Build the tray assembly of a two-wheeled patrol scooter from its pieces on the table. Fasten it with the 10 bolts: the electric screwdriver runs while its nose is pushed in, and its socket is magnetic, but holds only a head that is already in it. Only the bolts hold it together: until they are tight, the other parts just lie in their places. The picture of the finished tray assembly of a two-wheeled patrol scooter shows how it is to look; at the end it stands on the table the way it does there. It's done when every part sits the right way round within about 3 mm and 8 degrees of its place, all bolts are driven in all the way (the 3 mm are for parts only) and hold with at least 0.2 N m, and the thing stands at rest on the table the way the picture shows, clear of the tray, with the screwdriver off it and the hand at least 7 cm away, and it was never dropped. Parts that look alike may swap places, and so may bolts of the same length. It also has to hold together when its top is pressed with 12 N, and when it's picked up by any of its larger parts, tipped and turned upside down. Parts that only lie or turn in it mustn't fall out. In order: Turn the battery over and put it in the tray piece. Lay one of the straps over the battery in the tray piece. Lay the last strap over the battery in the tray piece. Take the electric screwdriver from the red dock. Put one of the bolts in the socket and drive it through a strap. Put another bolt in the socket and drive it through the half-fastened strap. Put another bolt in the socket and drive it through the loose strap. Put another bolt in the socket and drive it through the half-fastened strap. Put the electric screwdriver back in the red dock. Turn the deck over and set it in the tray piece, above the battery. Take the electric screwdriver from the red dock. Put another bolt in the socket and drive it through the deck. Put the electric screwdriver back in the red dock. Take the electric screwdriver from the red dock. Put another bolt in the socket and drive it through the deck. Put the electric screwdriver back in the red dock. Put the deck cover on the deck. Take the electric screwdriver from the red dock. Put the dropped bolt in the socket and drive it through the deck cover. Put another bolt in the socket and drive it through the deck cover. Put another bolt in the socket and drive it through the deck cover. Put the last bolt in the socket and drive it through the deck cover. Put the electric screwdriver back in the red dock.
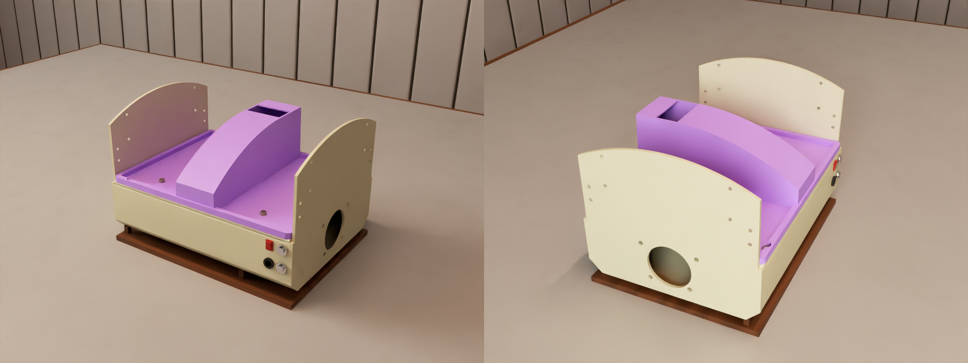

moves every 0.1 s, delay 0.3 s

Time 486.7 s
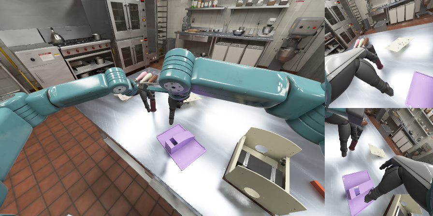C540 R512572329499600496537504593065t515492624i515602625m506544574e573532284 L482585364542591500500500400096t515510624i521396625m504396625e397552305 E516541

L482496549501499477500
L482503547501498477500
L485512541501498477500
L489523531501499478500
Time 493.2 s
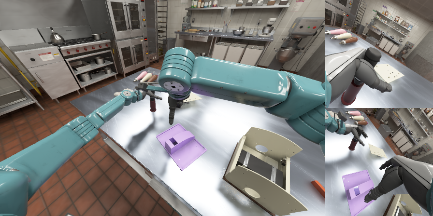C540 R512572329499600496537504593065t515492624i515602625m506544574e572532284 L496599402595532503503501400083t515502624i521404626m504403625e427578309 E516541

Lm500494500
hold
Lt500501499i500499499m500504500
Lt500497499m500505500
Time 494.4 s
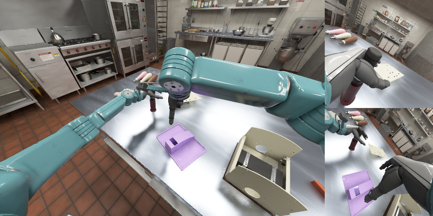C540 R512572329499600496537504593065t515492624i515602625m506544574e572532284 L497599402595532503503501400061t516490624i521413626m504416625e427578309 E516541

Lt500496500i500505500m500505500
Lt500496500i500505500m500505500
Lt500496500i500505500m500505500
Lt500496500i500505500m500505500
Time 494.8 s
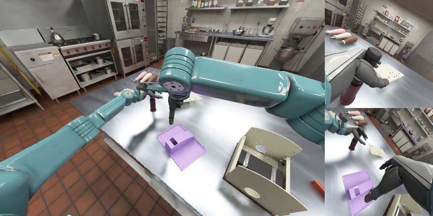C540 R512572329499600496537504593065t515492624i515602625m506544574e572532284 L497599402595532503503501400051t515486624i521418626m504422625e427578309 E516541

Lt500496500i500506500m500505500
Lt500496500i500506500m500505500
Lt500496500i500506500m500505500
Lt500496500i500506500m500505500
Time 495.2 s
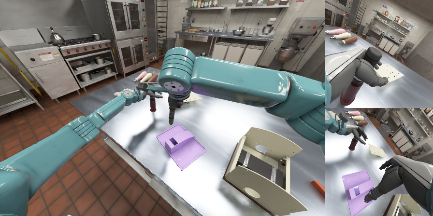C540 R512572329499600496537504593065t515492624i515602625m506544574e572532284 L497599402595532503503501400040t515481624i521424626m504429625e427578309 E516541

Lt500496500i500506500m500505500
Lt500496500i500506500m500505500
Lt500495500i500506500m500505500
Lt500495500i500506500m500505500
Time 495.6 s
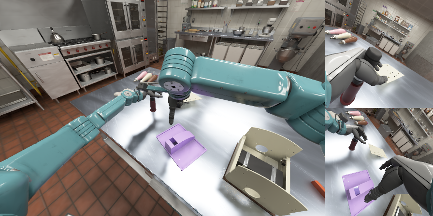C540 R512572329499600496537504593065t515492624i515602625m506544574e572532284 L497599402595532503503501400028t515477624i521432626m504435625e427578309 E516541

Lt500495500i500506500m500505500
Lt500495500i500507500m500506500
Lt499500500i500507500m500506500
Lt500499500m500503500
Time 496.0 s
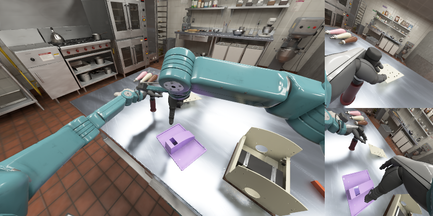C540 R512572329499600496537504593065t515492624i515602625m506544574e572532284 L497599402595532503503501400016t515471624i521439626m504441626e427578309 E516541

Lt501490497i500507497m500502498
Lt503473490i499515492m500506496
Lt505463481i498522487m501511493
Lt505468482i498521487
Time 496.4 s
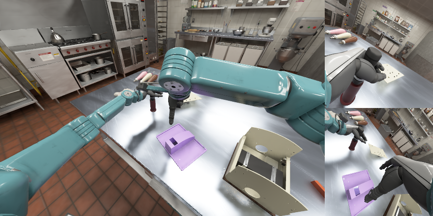C540 R512572329499600496537504593065t515492624i515602625m506544574e572532284 L497599402595532503503501400006t515469625i521447626m504448626e427578309 E516541

Li498524486m501509495
Lt505472485
Lt506472485i497525486m501509496
Li497526485
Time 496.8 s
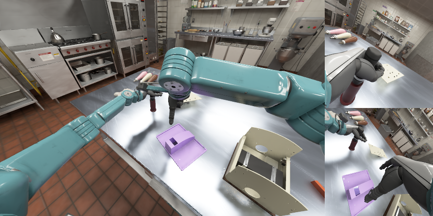C540 R512572329499600496537504593065t515492624i515602625m506544574e572532284 L497599402595532503503501400000t515456621i521451624m505452622e427578309 E516541

Lt507471484i497527484m502509496
hold
Lt507470483m502509495
Lm501510494
Li496527484
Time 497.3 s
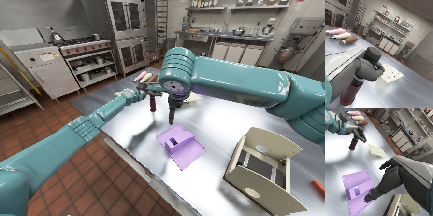C540 R512572329499600496537504593065t515492624i515602625m506544574e572532284 L497599402595532503503501400000t514455621i521452624m503455622e427578309 E516541

hold
Lt507470483i496528483
hold
L500496500
L500490501
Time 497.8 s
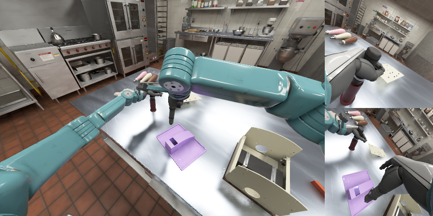C540 R512572329499600496537504593065t515492624i515602625m506544574e572532284 L497599402595532503503501400000t514456621i521452624m504455623e427578309 E516541

L499482502501500498500
L499476501502500497500
L500472501502500496500t508469483e492491502
L500469502502500496500
L500465501i496528483
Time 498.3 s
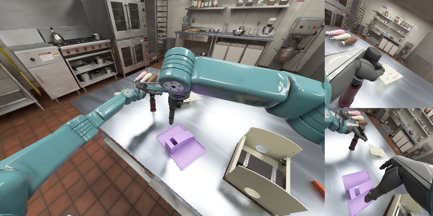C540 R512572329499600496537504593065t515492624i515602625m506544574e572532284 L497595402595530503503502400000t514456621i521452624m504455623e426577309 E516541

L500459501t508469482
L498454501500500500500i496529482m501510494
L497452500e486471506
L498453500m501510494
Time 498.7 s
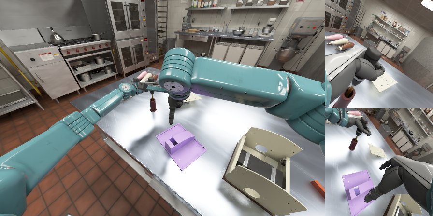C540 R512572329499600496537504593065t515492624i515602625m506544574e572532284 L497583403597525504503504400000t514455622i521452625m504455623e422573310 E516541

L500454501
L501462501
L501472500
L500484499i496530481
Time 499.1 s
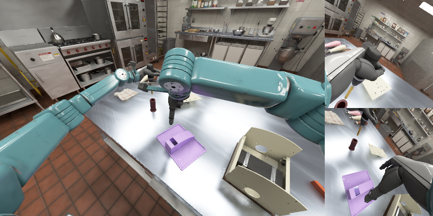C540 R512572329499600496537504593065t515492624i515602625m506544574e572532284 L496565403597525504503504400000t515456622i521452625m505455623e417562313 E516541

L500493499t508469482e497493501
hold
hold
hold
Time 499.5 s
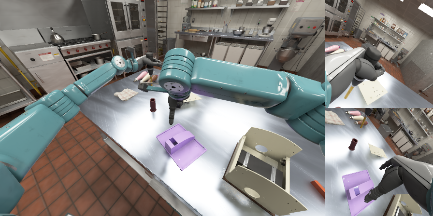C540 R512572329499600496537504593065t515492624i515602625m506544574e572532284 L497551403597525504503504400000t514456622i521452625m505456623e416555314 E516541

hold
hold
L500499500
L500499500
hold
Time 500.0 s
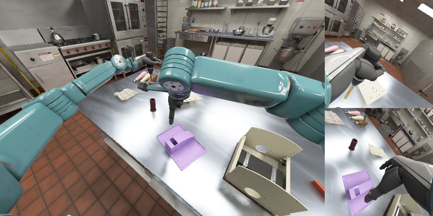C540 R512572329499600496537504593065t515492624i515602625m506544574e572532284 L497550403597525504503504400000t514456622i521452625m505456623e416554314 E516541

hold
hold
Lt509469483
hold
Li496531481
hold
Li496531480
Lt509468482
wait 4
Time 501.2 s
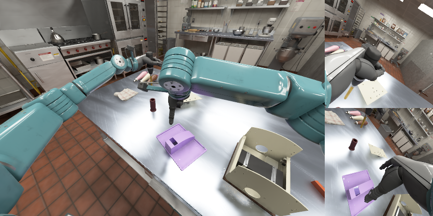C540 R512572329499600496537504593065t515492624i515602625m506544574e572532284 L497550403597525504503504400000t515456622i521452625m505456623e416554314 E516541

hold
hold
hold
hold
Li496531480
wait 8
Lt510468482
hold
hold
hold
hold
hold
Li496532479
hold
hold
hold
hold
hold
B499497500
B498491500
B496484500
B494476500
B492468500
B491461500
B489455501
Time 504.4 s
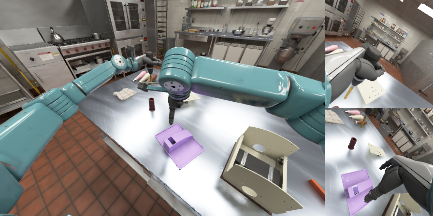C540 R512572329499600496537504593065t515492624i515602625m506544574e573532283 L497550403597525504503504400000t515456622i521452625m505456623e416554314 E516541

Lt511469482 B488449501
B486444500
B485441500
B485438501
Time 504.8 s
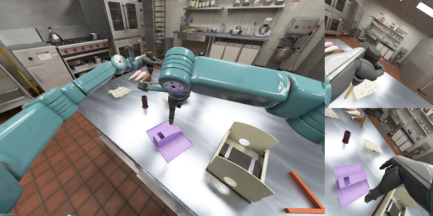C540 R512572329499600496537504593065t515492624i515602625m506544574e572532283 L497550403597525504503504400000t515456622i521452625m505456623e416554314 E516541

B485435501
B484433500
B483433500
B483433501
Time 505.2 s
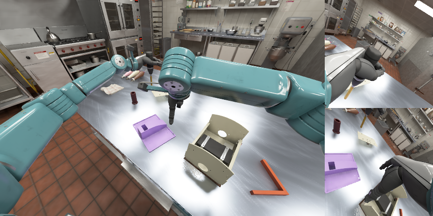C540 R512572329499600496537504593065t515492624i515602625m506544574e576532282 L497550403597525504503504400000t515456622i521452625m505457623e419554313 E516541

B484434501
B485437500
B486440500
Li496533478 B486444501
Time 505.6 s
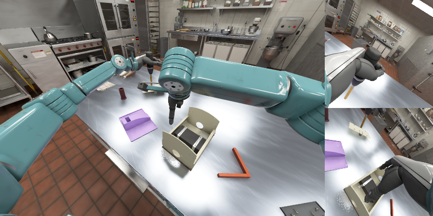C540 R512572329499600496537504593065t515492624i515602625m506544574e572532284 L497550403597525504503504400000t515456622i521452625m505457623e416554314 E516541

B487449501
B489454500
B490460500
B492467500
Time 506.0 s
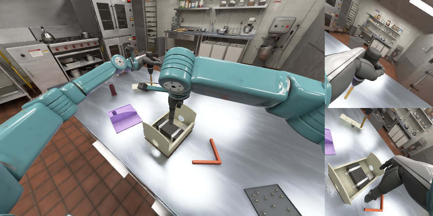C540 R512572329499600496537504593065t515492624i515602625m506544574e572532284 L497550403597525504503504400000t515456622i521452625m505457623e416554314 E516541

B494474500
B496481500
B497489500
hold
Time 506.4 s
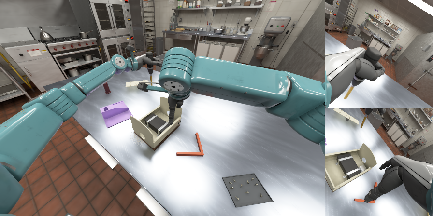C540 R512572329499600496537504593065t515492624i515602625m506544574e572532284 L497550403597525504503504400000t515456622i521452625m505457623e416554314 E516541

Lt511469483
hold
hold
hold
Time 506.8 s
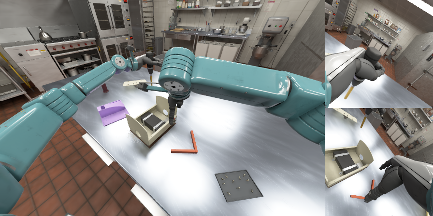C540 R512572329499600496537504593065t515492624i515602625m506544574e572532284 L497550403597525504503504400000t515456622i521452625m505457623e416554314 E516541

hold
hold
hold
hold
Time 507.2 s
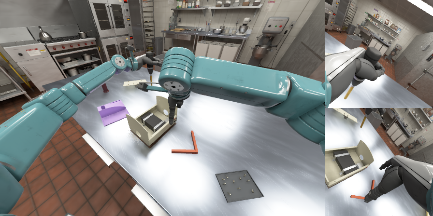C540 R512572329499600496537504593065t515492624i515602625m506544574e572532284 L497550403597525504503504400000t515456622i521452625m505457623e416554314 E516541

Lt512469483
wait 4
Rt500499500i500501500
Rt500497499i500503499
Rt500496499i500503499
Ri500502499
hold
hold
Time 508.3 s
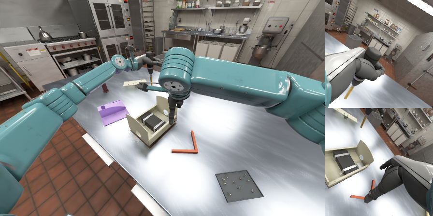C540 R512572329499600496537504593067t515491624i515603625m506544574e572532283 L497550403597525504503504400000t515457622i521452625m505457623e416554314 E516541

Rt500499500
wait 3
Li496534477 E491503
E468511
E435521
E403531
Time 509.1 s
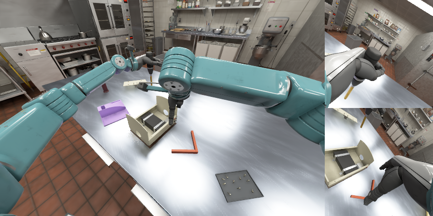C540 R512572329499600496537504593070t515488623i515601625m506544574e572532284 L497550403597525504503504400000t515457622i521452625m505457623e416554314 E516541

E380539
E370542
E376541
E396534
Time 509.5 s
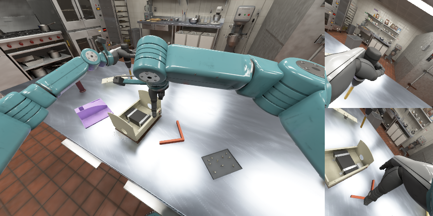C545 R489570330500600496514504599070t515488623i515601625m506544574e558530300 L457548399593525526526504403000t515457622i521452625m505457623e399552294 E502545

E428523
hold
hold
hold
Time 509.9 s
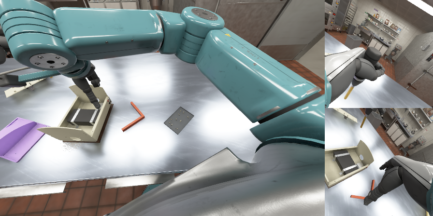C555 R439567313502600496461504592070t515488623i515601625m506544574e514527323 L376545355567525570572504431000t515457622i521452625m505457623e380549236 E471555

hold
hold
Lt513469483
hold
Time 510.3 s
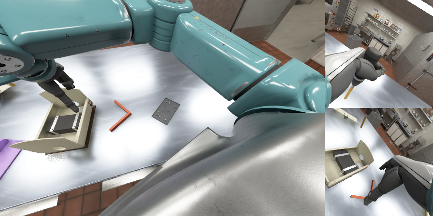C557 R429566305503600496449504586070t515488623i515601625m506544574e501526325 L361544338557525579581504441000t515457622i521452625m505457623e381548220 E464557

hold
hold
hold
hold
hold
hold
hold
hold
hold
hold
hold
hold
hold
hold
hold
hold
hold
Li496535476
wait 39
R506504504499496500500
R515510509497491501500
R526517515494484502500
R533522519492479503500
R538524521491477503500
R540525521491476503500
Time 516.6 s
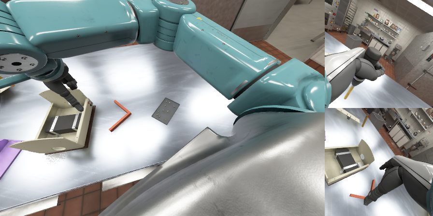C557 R432568307502600495444506583070t515488623i515601625m506544574e506528328 L361544338557525579581504441000t515457622i521452625m505457622e381548221 E464557

R540526521491476503500e568523514
R540527520490476503500
R540528519490475502500
R539529519491475503500t500503501i499500500
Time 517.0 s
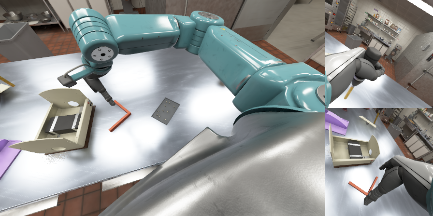C557 R447578315502599483420511559070t515488623i515601625m506544574e532540340 L361544338557525579581504441000t515457622i521452625m505457622e381548220 E464557

R539529520491476503500t500508501i500494500
R540528521491476503500t500513501i500489500
R539527521491475503500t500512500i500489497
R539527521492475503500t500510497i500490490
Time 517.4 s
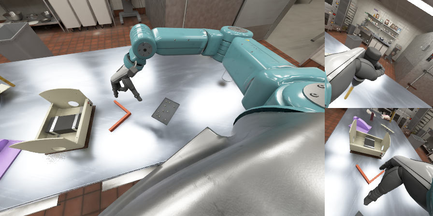C557 R462589321505596472405514529070t515488623i515601625m506544574e557548341 L361545338556525579581504441000t515457622i521452625m505457622e381548220 E464557

R539527521492475503500t500510491i501488483
R539527520491475503500t500512483i501490486
R536527518492476502500t500509486i501491492
R531526516493478502500t501510491i501490498
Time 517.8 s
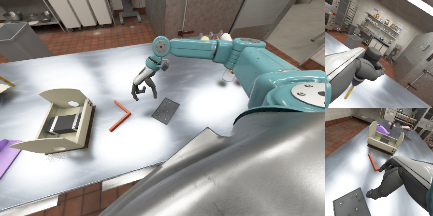C557 R481602331513592462401509488046t515503624i515586622m506544574e568554337 L361545338556525579581504441000t515457622i521452625m505457622e381548220 E464557

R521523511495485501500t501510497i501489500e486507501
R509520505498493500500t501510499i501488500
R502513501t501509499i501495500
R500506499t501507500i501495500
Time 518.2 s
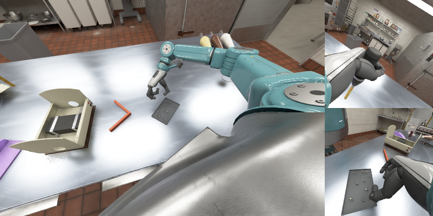C557 R497614339523587457411501455026t516517608i517572608m506544574e565560336 L361545338556525579581504441000t515457622i521452625m505457622e381548220 E464557

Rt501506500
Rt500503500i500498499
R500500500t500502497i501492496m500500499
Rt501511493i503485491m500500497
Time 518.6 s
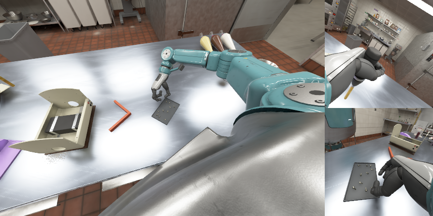C557 R500619340525586457414500449009t517529607i518563608m506543574e563562336 L361544338556525579581504441000t515457622i521452625m505457622e381548220 E464557

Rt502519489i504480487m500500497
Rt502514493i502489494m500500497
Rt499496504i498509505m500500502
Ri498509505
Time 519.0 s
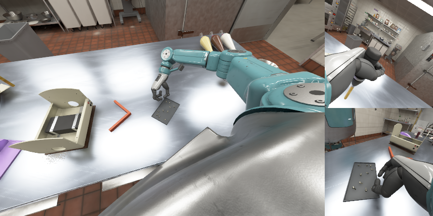C557 R500619340526586457414500449002t518533605i519557606m506543573e563562336 L361544338557525579581504441000t515457622i521452625m505457622e381548220 E464557

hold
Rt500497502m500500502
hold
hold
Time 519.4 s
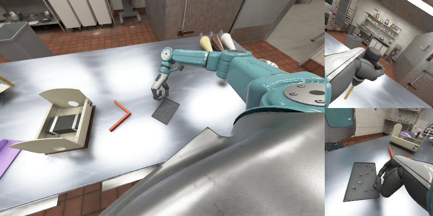C557 R500619340526587457414500449000t518537605i519556606m506543573e562562336 L361544338557525579581504441000t515457622i521452625m505457622e381548220 E464557

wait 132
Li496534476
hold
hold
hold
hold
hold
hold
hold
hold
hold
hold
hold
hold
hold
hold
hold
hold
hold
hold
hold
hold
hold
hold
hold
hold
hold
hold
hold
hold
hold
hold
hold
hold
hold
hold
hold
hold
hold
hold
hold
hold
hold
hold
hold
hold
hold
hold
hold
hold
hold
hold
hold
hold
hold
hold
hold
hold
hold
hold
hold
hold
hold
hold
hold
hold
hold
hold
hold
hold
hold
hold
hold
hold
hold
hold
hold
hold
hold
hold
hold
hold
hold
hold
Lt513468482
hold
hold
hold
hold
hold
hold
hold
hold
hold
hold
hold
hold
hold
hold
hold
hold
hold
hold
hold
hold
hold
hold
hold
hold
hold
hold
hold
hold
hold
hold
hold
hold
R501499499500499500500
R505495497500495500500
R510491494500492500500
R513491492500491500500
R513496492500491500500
